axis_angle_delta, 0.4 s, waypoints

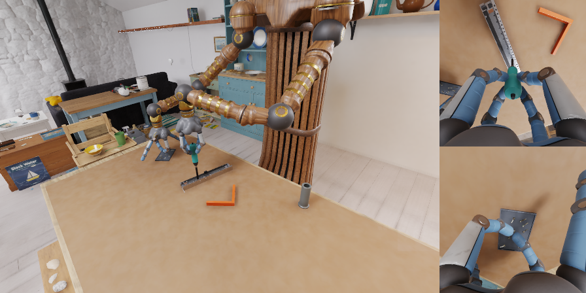R 613 -486 54, 0 0 -100, 2 -100 0, 4, tips 0 -12 163, 146 0 158, 0 12 163, -146 0 157. L 631 -121 211, 0 0 -100, -19 98 0, 29, tips 0 25 177, 25 -1 178, 0 -24 178, -24 0 178. Base. Camera 1161 658 737, -59 -65 -49, -71 70 -7

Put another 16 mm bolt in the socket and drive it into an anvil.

right position: 0.0 0.0 0.0; thumb: 0.0 0.0 0.0; middle: 0.0 0.0 0.0; ring: 0.0 0.0 0.0
left position: -0.1 -0.1 1.0; rotation: 0.97 -0.24 -0.03 0.7; gripper: 1.5; thumb: 0.1 -2.9 -1.8; index: -4.4 -0.3 -3.2; middle: -0.2 3.9 -2.9; ring: 4.5 0.0 -3.4
base: 0.0 0.0 0.0
